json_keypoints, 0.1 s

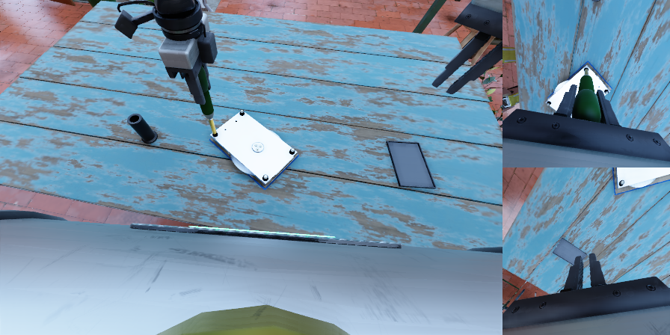R 381 -299 1034, 0 0 -100, 65 76 0, 13. L 419 133 952, 0 -1 -100, 100 -9 0, 34. Base. Head 4 64. Camera 101 4 1242, 44 3 -90, 7 -100 0
{"right": {"points": [380.8, -299.1, 1153.6, 370.0, -311.8, 1033.6, 391.2, -286.8, 1033.6]}, "left": {"points": [418.9, 134.5, 1072.4, 446.2, 130.7, 952.5, 392.3, 135.8, 952.3]}, "base": [0.0, 0.0, 0.000], "head": [0.070, 1.118]}

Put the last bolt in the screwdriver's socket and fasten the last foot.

{"right": {"points": [381.3, -299.0, 1153.4, 370.4, -311.7, 1033.5, 391.6, -286.8, 1033.4]}, "left": {"points": [418.7, 135.0, 1068.4, 429.2, 132.3, 948.4, 409.3, 134.2, 948.3]}, "base": [-0.2, 0.0, 0.000]}
